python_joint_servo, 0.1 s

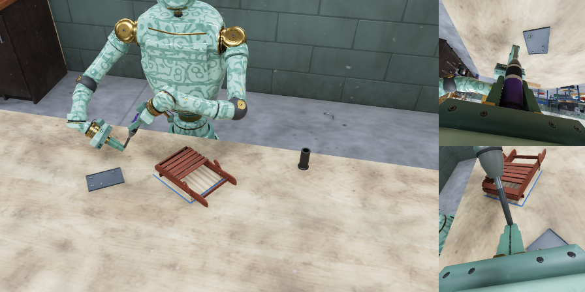R joints 38 38 -33 87 125 -93 133, 480 -158 105, -7 80 -60, 100 8 0, 1. L joints 63 16 -57 99 95 -81 5, 474 -90 235, 6 -74 -67, 100 8 0, 32. Torso joints 314. Base. Camera 1659 533 1214, -74 -17 -65, -22 98 0
right.servo_j([0.668, 0.661, -0.584, 1.511, 2.186, -1.630, 2.326])
right.gripper.move(0.001)
left.servo_j([1.102, 0.271, -0.987, 1.734, 1.666, -1.409, 0.081])
left.gripper.move(0.032)
torso.move(0.314)
base.move(0.000, 0.000, 0.000)

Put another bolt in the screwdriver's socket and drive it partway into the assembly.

right.servo_j([0.668, 0.660, -0.584, 1.511, 2.187, -1.630, 2.326])
right.gripper.move(0.000)
left.servo_j([1.099, 0.272, -0.984, 1.737, 1.663, -1.404, 0.078])
left.gripper.move(0.000)
